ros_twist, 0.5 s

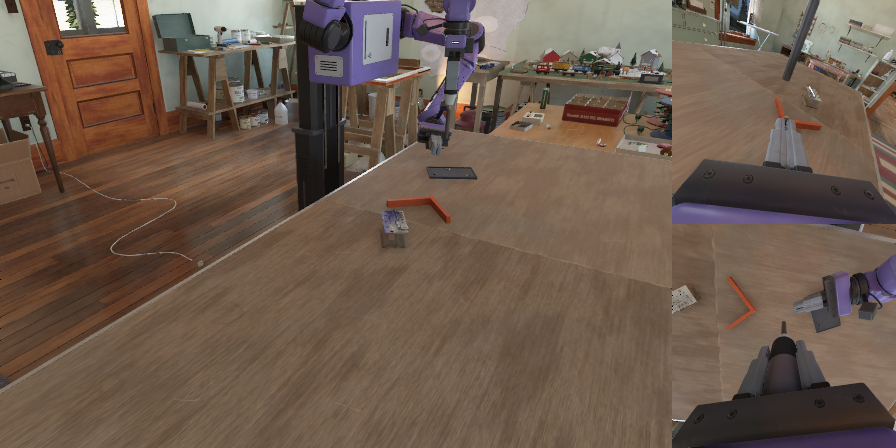R 474 -215 307, 1 1 -100, -35 94 1, 34. L 436 -179 110, 46 -86 -20, -86 -50 15, 2. Base. Camera 920 -1443 524, -50 74 -45, 83 55 0

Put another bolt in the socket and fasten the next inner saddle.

right_twist: {linear: {x: -0.005, y: 0.025, z: 0.005}, angular: {x: -0.02, y: 0.00, z: 0.00}}
right_gripper: {position: 0.001}
left_twist: {linear: {x: 0.038, y: -0.016, z: -0.009}, angular: {x: -0.04, y: -0.28, z: -0.26}}
left_gripper: {position: 0.000}
cmd_vel: {linear: {x: 0.000, y: 0.000}, angular: {z: 0.000}}
